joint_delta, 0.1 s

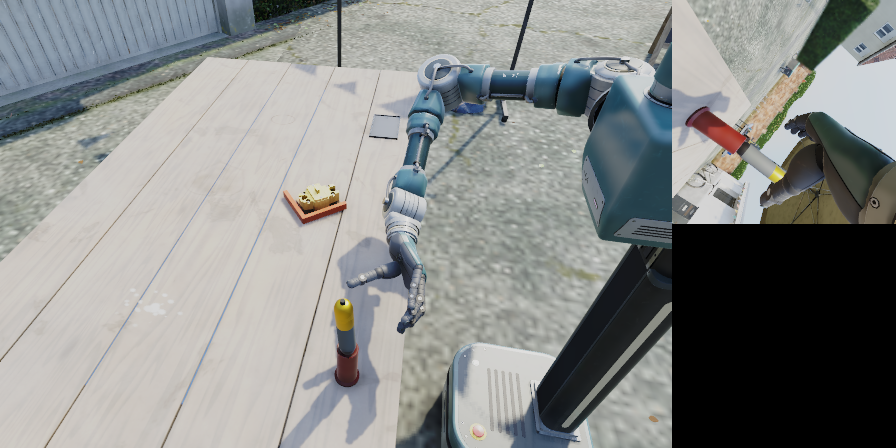R joints 80 23 -114 102 48 20 -69, 446 219 920, 56 83 -7, -83 55 -10, 96, tips 15 -12 123, 21 105 124, 4 106 126, -12 107 122, -27 102 103. Torso joints 665. Base. Camera 422 677 1538, 15 -71 -69, -98 -20 -1

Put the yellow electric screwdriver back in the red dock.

done
